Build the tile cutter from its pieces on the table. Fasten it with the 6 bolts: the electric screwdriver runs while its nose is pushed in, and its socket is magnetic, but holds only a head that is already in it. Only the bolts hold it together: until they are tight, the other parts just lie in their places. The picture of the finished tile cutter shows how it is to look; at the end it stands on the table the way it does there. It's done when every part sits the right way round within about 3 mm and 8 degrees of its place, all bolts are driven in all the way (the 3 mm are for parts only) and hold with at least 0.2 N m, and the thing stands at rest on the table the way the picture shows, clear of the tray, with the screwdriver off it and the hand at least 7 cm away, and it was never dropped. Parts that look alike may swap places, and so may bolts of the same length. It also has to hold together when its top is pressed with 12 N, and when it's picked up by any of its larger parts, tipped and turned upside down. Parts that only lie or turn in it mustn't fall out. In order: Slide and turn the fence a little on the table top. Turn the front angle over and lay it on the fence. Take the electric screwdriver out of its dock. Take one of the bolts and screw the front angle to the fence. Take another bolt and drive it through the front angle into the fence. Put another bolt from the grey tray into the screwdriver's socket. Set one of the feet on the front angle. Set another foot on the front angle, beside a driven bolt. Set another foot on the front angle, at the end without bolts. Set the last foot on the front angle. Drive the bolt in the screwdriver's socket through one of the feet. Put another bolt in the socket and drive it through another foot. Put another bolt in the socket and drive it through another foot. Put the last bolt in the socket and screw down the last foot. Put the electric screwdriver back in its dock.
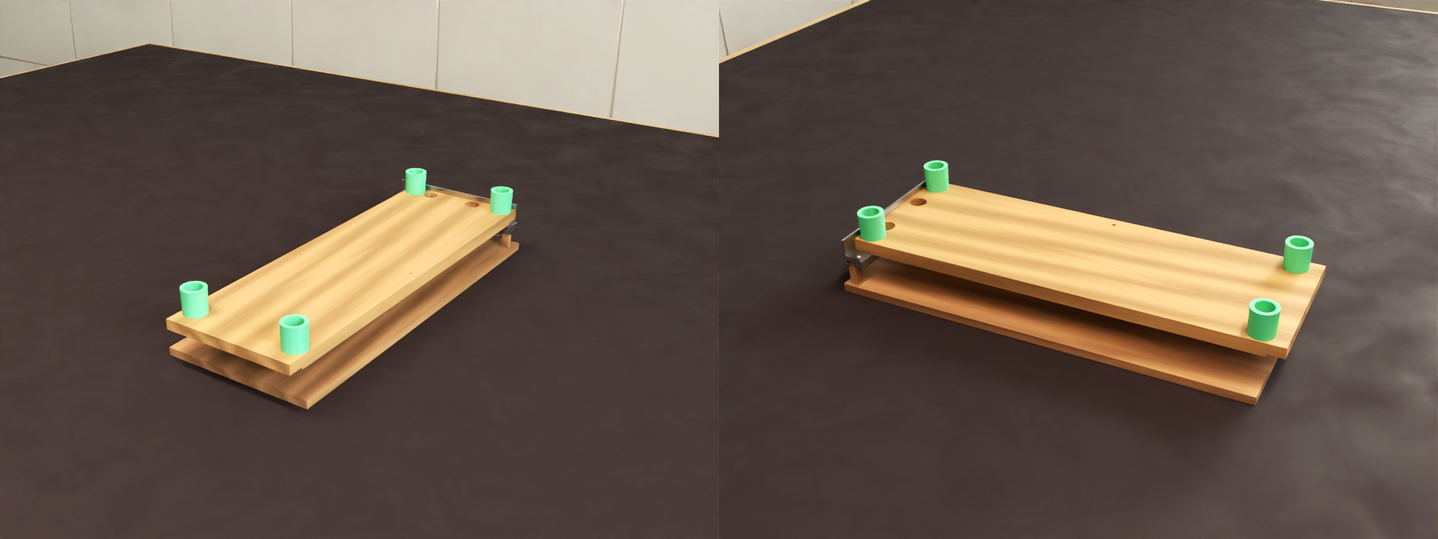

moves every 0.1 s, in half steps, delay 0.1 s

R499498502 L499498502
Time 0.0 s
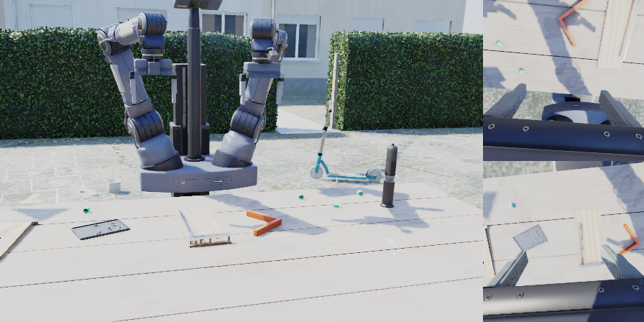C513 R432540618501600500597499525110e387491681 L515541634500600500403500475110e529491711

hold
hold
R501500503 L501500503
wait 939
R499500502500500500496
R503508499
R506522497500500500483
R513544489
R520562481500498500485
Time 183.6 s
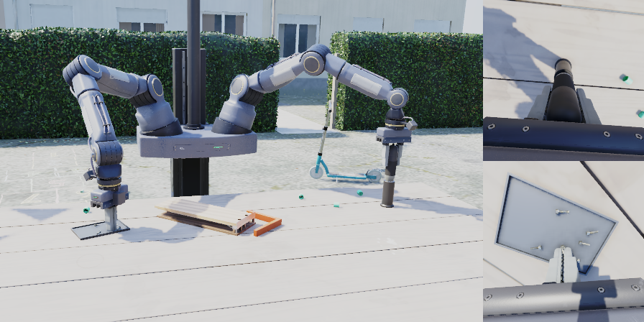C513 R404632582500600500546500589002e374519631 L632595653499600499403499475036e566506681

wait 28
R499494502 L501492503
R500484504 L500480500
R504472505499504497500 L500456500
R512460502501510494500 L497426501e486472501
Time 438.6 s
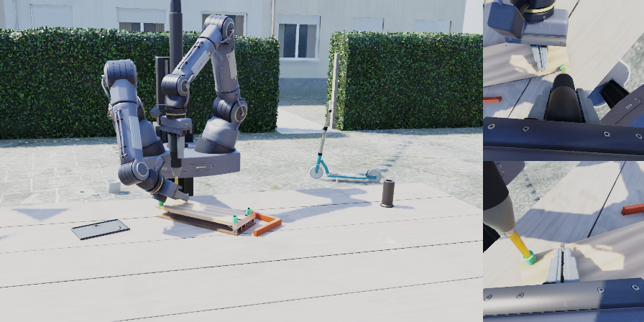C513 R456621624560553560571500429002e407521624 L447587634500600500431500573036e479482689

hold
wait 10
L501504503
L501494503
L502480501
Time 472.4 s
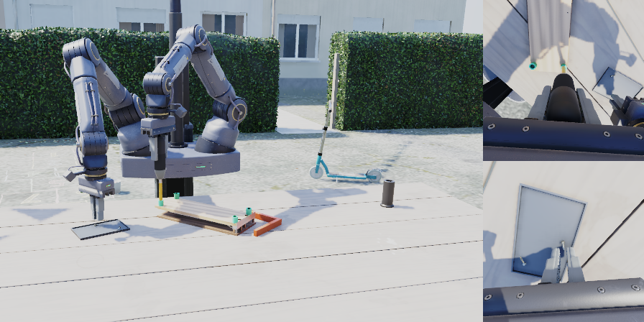C513 R392627591500600501418500557010e373505634 L435584616501600500448500415036e455491684

hold
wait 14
L503502504
L503506504
L501506503
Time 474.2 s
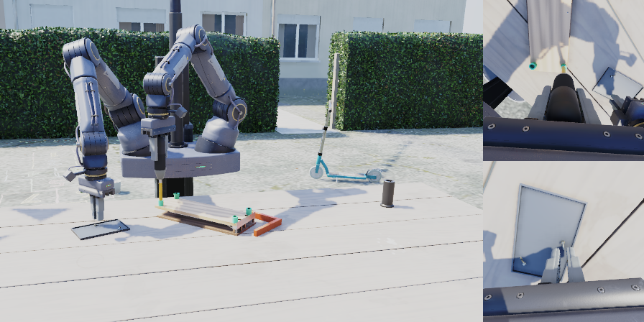C513 R392627591500600500418500557010e373505634 L435585616501600500448500415036e455491684

L502506501
L502506501
L503506504
L503506504
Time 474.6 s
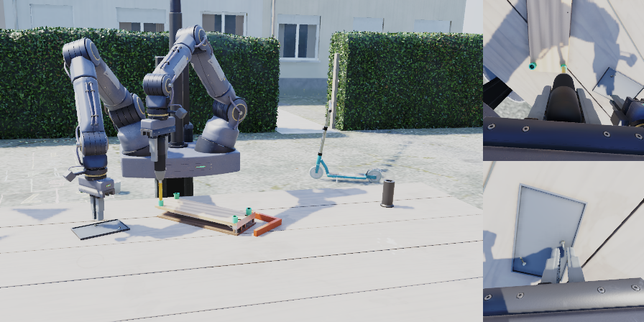C513 R392627591500600500418500557010e373505634 L435585616501600500448500415036e455491684

hold
hold
hold
hold
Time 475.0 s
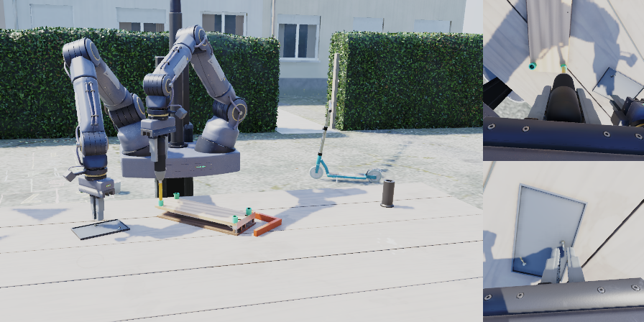C513 R392627591500600501418500557010e373505634 L435585616501600500448500415036e455492684

L501506503
L501508503
hold
hold
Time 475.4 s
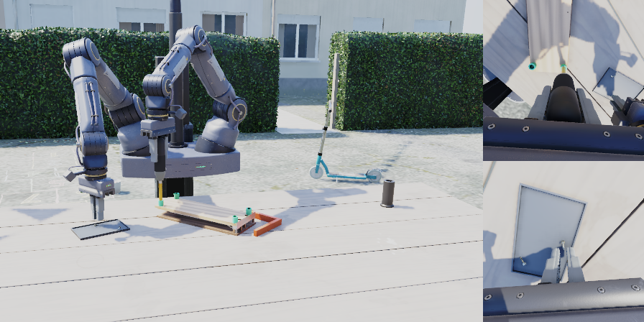C513 R392627591500600500418500557010e373505634 L435586616501600500448500415036e455492683

L503508502
hold
hold
hold
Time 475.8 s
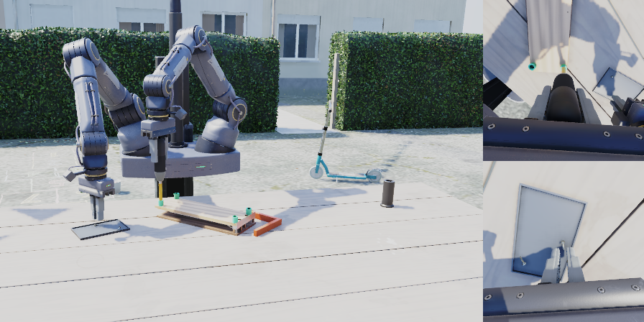C513 R392627591500600500418500557010e373505634 L435586616501600500448500415036e455492683

L503508504
hold
hold
hold
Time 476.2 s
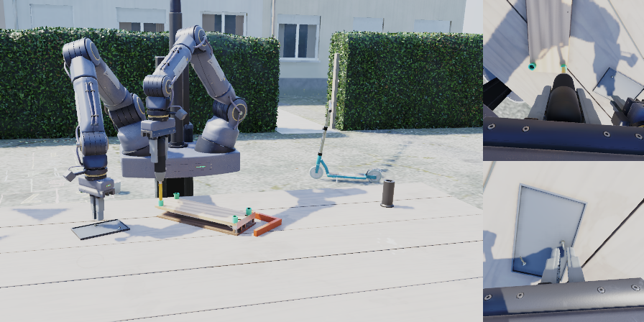C513 R392627591500600500418500557010e373505634 L435586616501600500448500415036e455492683

hold
L501508503
hold
hold
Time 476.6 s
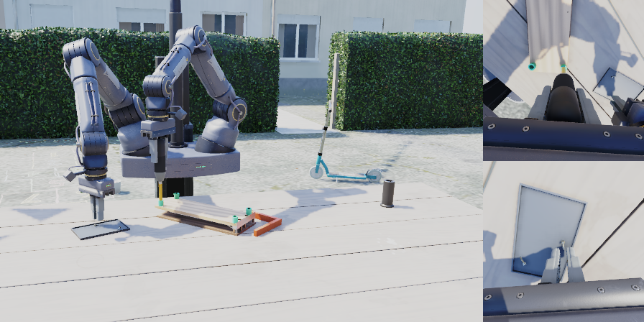C513 R392627591500600500418500557010e373505634 L435586616501600500448501415036e455492683

L503508502
hold
hold
hold
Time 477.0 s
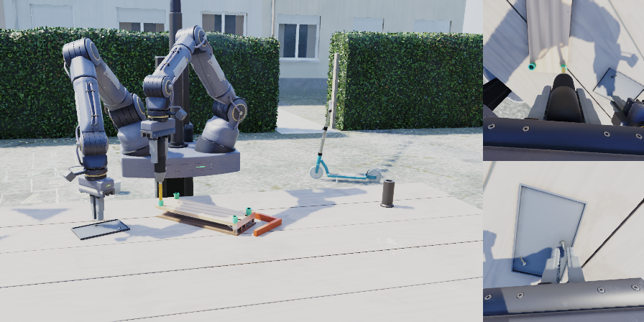C513 R392627591500600500418500557010e373505634 L435586616501600500448501415036e455492683

hold
hold
L503508504
hold
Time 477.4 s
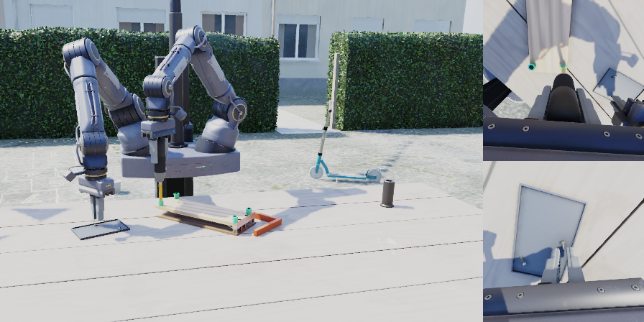C513 R392627591500600500418500557010e373505634 L435586616501600500448500415036e455492683

hold
hold
hold
L503508504
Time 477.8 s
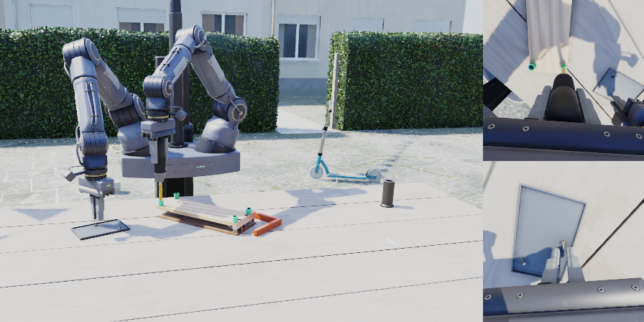C513 R392627591500600500418500557010e373505634 L435587616501600500448500415036e455492683

hold
hold
hold
hold
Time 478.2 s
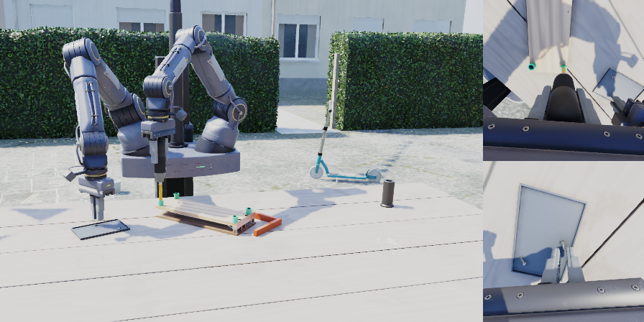C513 R392627591500600500418500557010e373505634 L435587616501600500448500415036e455492683

hold
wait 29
R500500500498496499500
R500500500498490499505
R499502497500480500500
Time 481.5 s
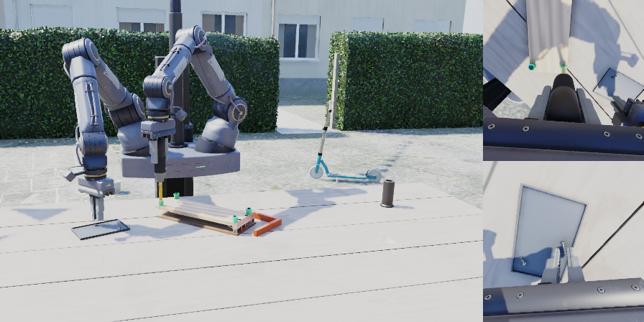C513 R392627591500600500416500554010e372506634 L435587616501600500448500415036e455492683

R498504492500472500500
R496504491500468500500 L502508501
R498504492500466500500
R498506492500464500500
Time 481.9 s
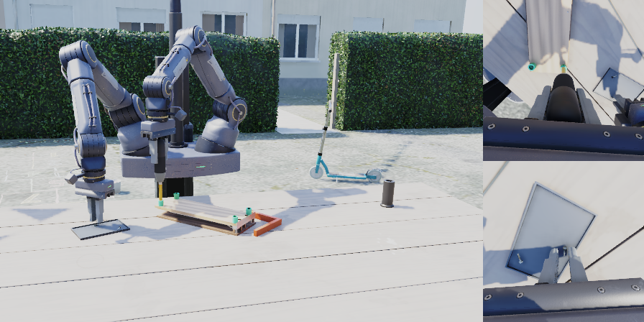C513 R391628589500600500406500533015e370508633 L435587616501600500448501415036e455492683

R498506492500464500500 L503508504
R497504494500470500500
R498504495500478500500
R498508499500488500500
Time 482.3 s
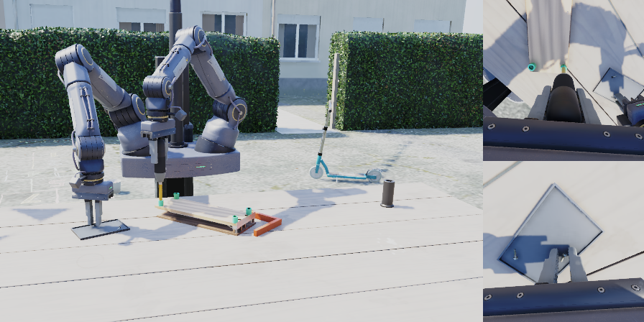C513 R390630587500600500401500511015e368511632 L435587616501600500448500415036e455492683

R502510501
R502508501
hold
R501500503
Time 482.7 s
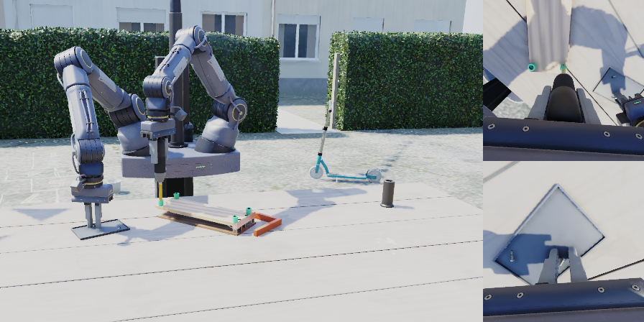C513 R390632587500600501400500509015e367512631 L435587616501600500448500415036e455492683

R501500503497500501485
hold
R501500503500500500500
hold
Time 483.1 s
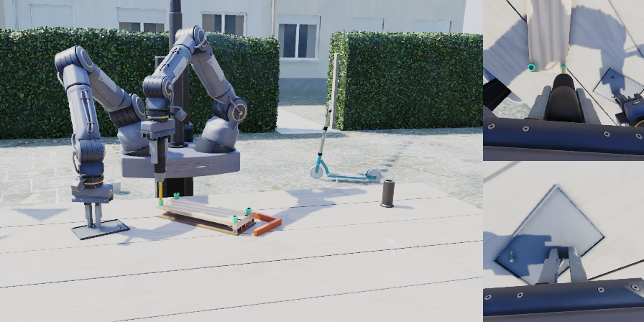C513 R390632587500600499400500509006e368512631 L435587616501600500448500415036e455492683

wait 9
R502498501
R501494498
R502492492
R506494485e510504494
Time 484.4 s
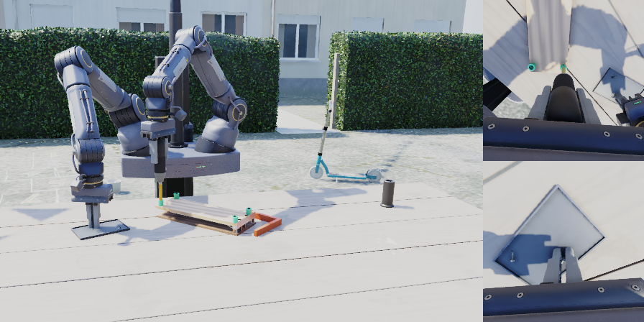C513 R390631586500600500400500509006e368512631 L435587616501600500448500415036e455492683

R510500483
R506502485
R501504494500500500514
R501500498500500500506
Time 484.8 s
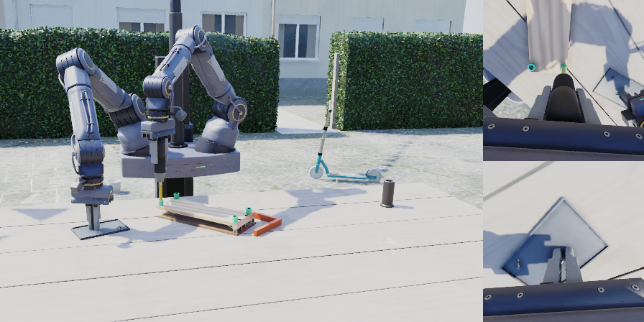C513 R391632583500600500400500509006e369514630 L435587616501600500448500415036e455492683

hold
hold
hold
hold
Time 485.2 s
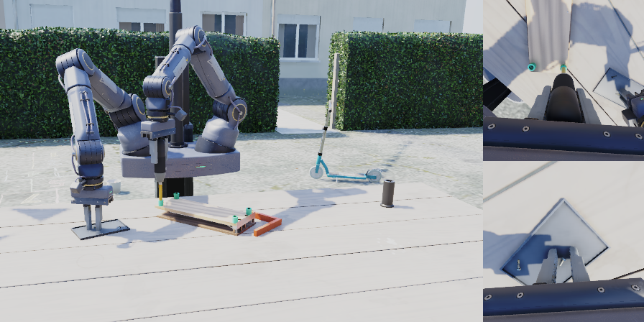C513 R391631583500600500400500509012e369514630 L435587616501600500448500415036e455492683

hold
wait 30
R501488503
R501480503500504500500
R504484505500512500500
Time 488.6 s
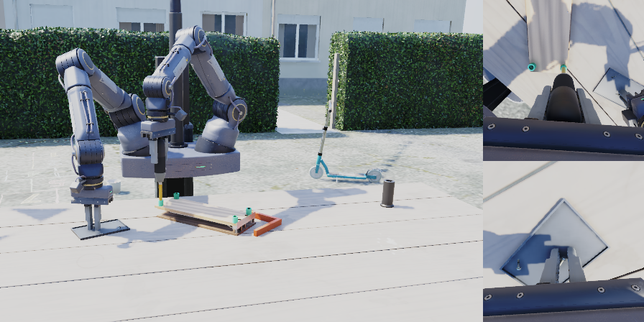C513 R391630583500600500400500510012e369512630 L435587616501600500448500415036e455492683

R507496508500522500503
R506498510500530500500
R505498512500534500500
R504498514499536502500
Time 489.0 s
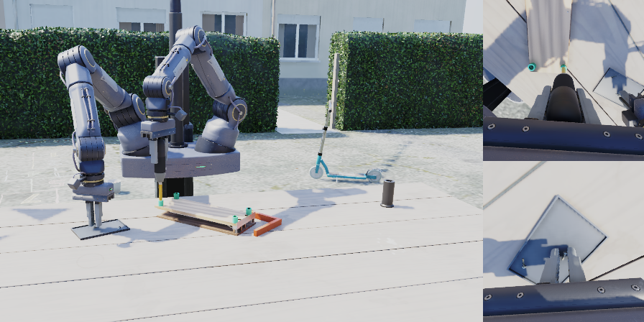C513 R392629584500600500404500528012e371511631 L435587616501600500448500415036e455492683

R506498515499536502503
R507498513500532500495
R505500512500528500500
R502504508500520500500
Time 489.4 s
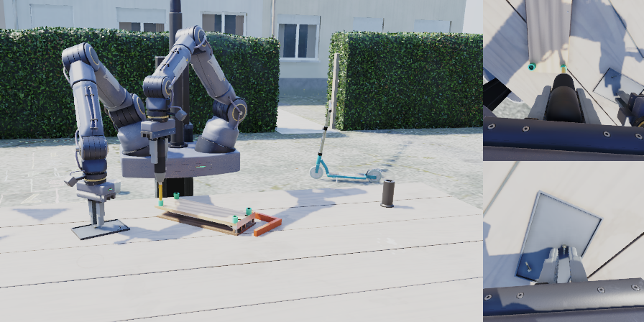C513 R393629587500600500414500551015e374509632 L435587616501600500448500415036e455492683

R503508504500510500505
R502508501
R500508500
R500506500
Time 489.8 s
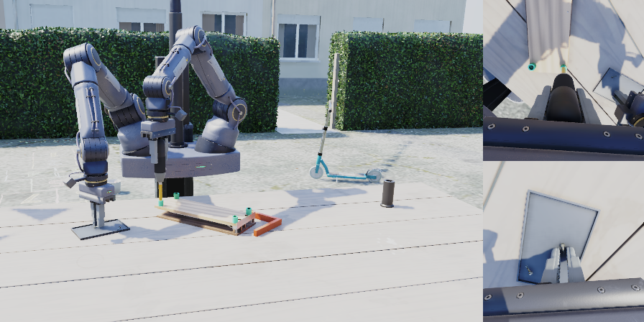C513 R393631587500600500418500557010e375510631 L435587616501600500448500415036e455492683

hold
R502500501500500500490
hold
hold
R501500503
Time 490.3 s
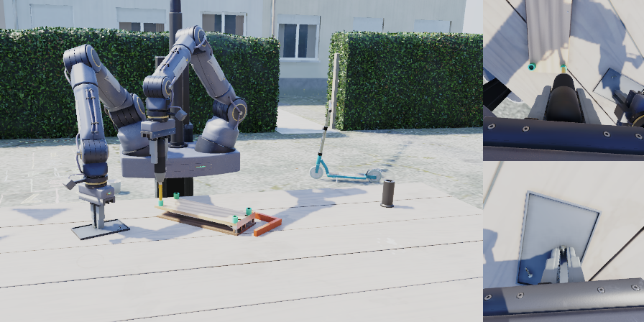C513 R393632587500600500418500557003e375510630 L435587616501600500448500415036e455492683

hold
hold
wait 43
R501498503
R501488503
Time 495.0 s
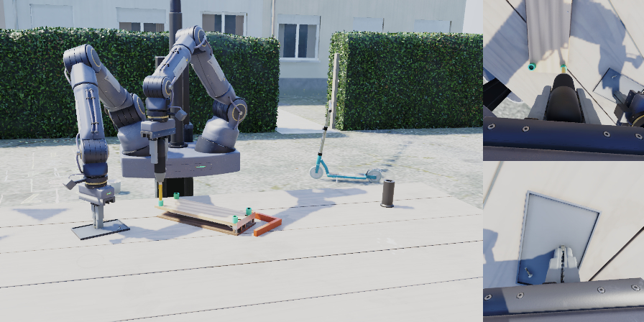C513 R393632587500600500418500557002e375510630 L435587616501600500448500415036e455492683

R502476501500502500500
R511464497504512497500
R522456494507526495500
R533462491511540492500
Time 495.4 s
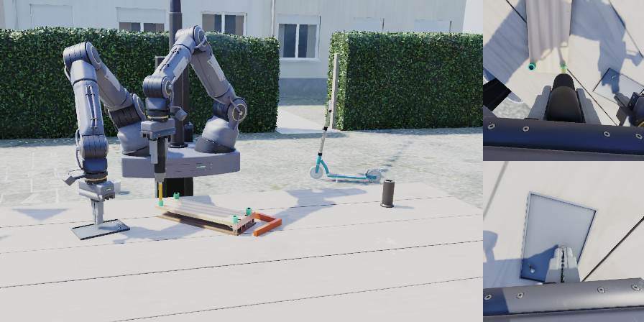C513 R395626587502600502422500563002e374507633 L435587616501600500448500415036e455492683

R540476490514550492500
R542482494518554492500
R543482497520556493500
R546482496522556494500
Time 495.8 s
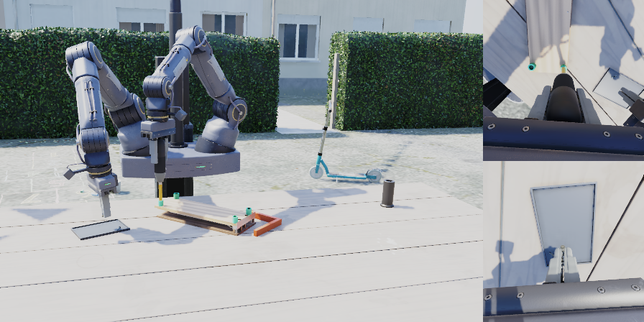C513 R403620584511599512451495587002e377509631 L435587616501600500448500415036e455492683

R545482493524554495500
R542480494524554498500
R539480499524552498500
R540482502525552500500
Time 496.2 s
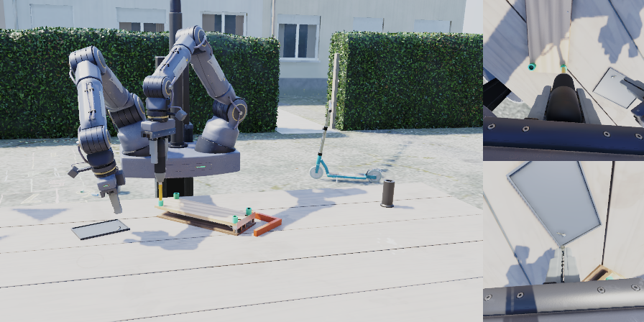C513 R412617583521595523489479597002e381512628 L435587616501600500448500415036e455492683

R542484503529552502500
R540488506529550502500
R536490509530550503500
R534490512531548506500
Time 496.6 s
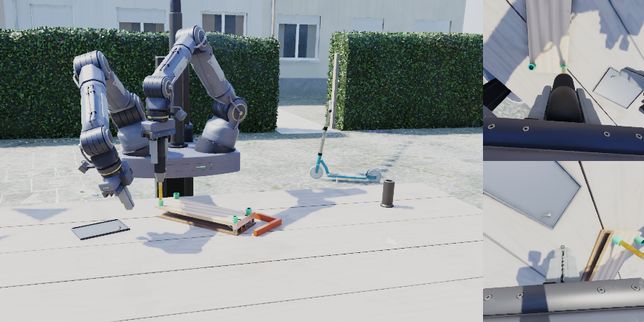C513 R421614583532589532527459587002e384516625 L435587616501600500448500415036e455492683

R537490516533548507500
R535492520535546508500
R532494520536546509500
R531494522537546512500e520514493
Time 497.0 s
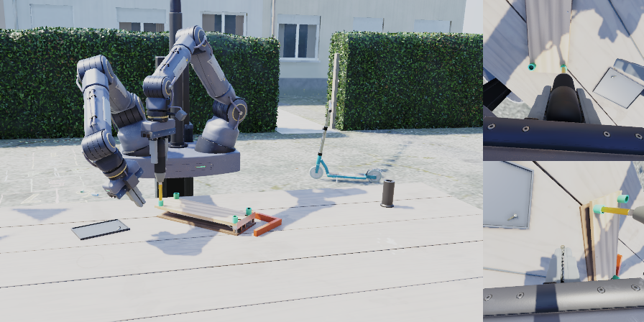C513 R429612586541581542556441558002e387519623 L435587616501600500448500415036e455492683

R532494525539542513500
R532496529541542514500
R530502533540540515500
R529502535540538515500
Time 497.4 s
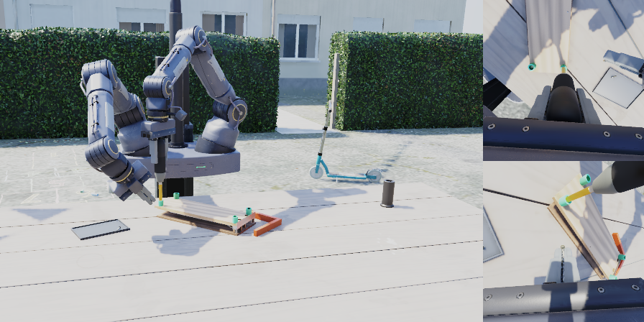C513 R435611592549571550575436517002e391522622 L435587616501600500448500415036e455492683

R529502535541538516500
R525504537545536518500
R524504539545534518500
R522504538547532519500
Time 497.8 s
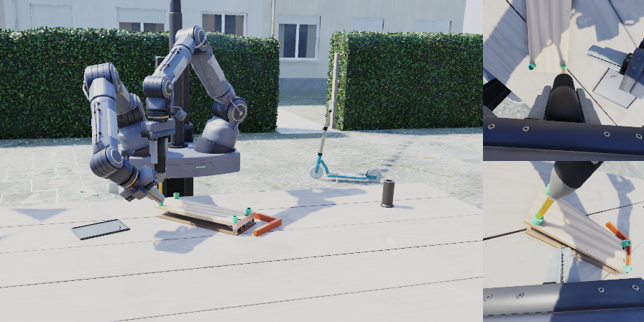C513 R441612599556560557581447476002e393524621 L435587616501600500448500415036e455492683

R521504540546532521500
R519504540546528521500
R519504540547526522500
R519508540546524521500
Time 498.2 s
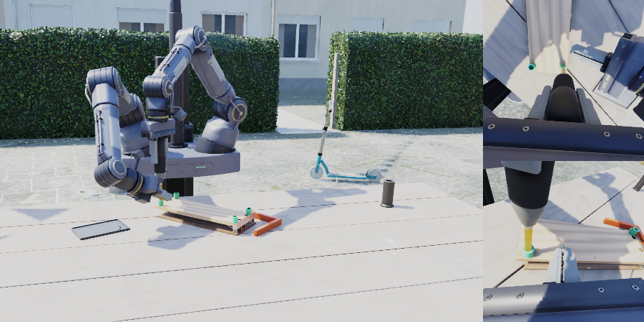C513 R446614607562547563578475442002e395528620 L435587616501600500448500415036e455492683

R516512537539520520500
R510522526527514513500
R505532512
R503528504502500501500
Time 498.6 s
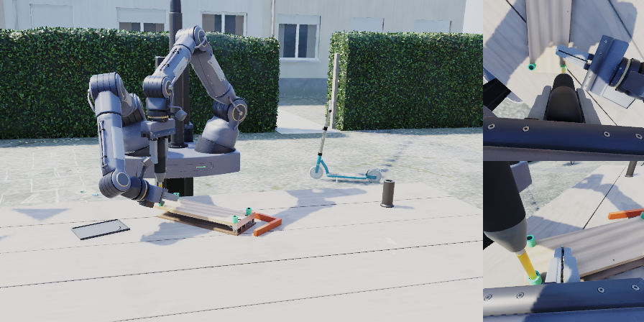C513 R449618613566537566571500429002e396533618 L435587616501600500448500415036e455492683

R502516501
R501506503
hold
hold
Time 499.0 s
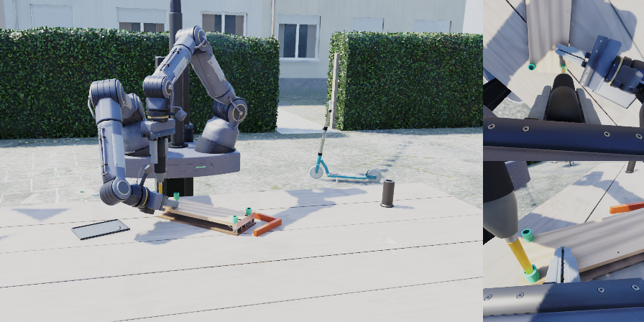C513 R449621613566537566571500430002e397535617 L435587616501600500448500415036e455492683

L503510504
hold
L503508504
hold
hold
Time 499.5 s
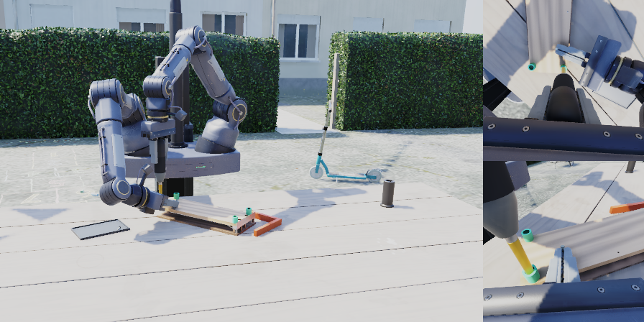C513 R449621613566537566571500430002e397535617 L435587616501600500448500415036e455492683

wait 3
L503504504
L503494504
L503478504
L501462503
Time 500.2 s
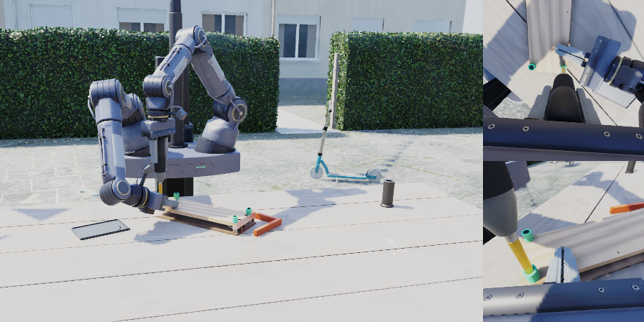C513 R449621613566537566571500430002e397535617 L435585616501600500448500415036e455491684

R499498502 L501442503
R499492502 L503430504
R502478501500500500500 L511424501
R503462502502500497500e503480506 L524420498
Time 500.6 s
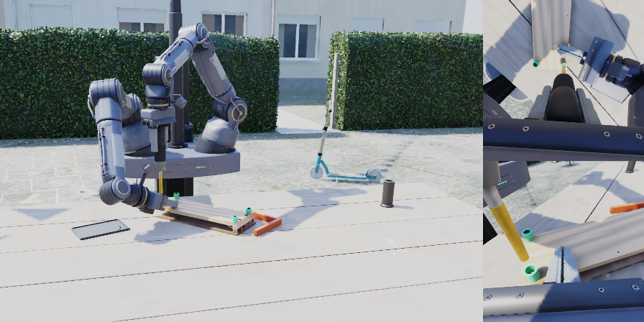C513 R449620613565537566571500430002e396533618 L436573616501600500448500415036e458488687

R502454501507500492500 L541432493
R502458501514500487500 L553456488
R501464498519500483500 L550474489
R499470497518500485500 L536484493
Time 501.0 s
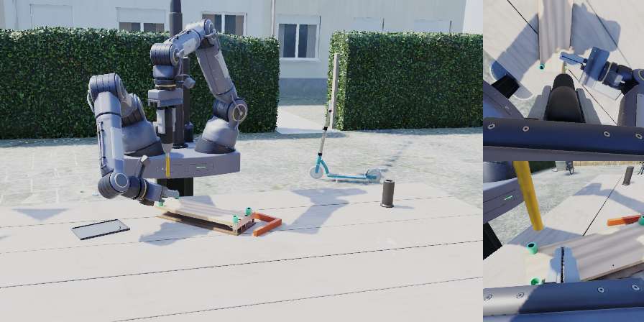C513 R449611613568527568571500430002e395533618 L445561613501600500448500415036e464485688

R498476499513500489500 L518488496
R499482502508500491500
R501490503
hold
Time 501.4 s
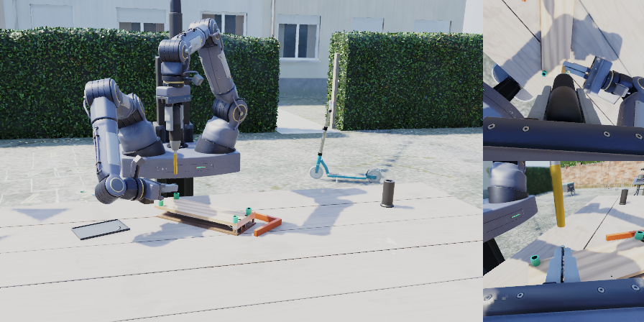C513 R449606612570516570571499430002e393535617 L448560612501600500448500415036e466485687

R501498503502500501500
hold
hold
hold
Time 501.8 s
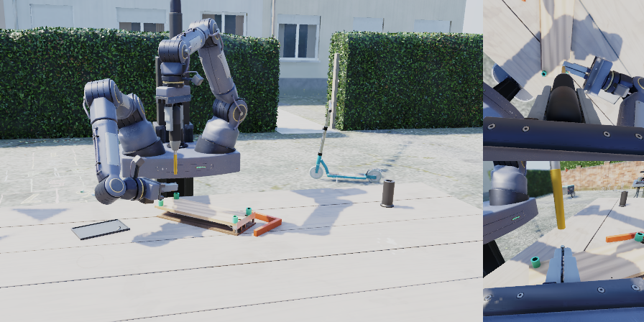C513 R449606612570515570571500430002e393535617 L448560612501600500448500415036e465485687

hold
L503496504
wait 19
L501500503
L501510503
L498518503
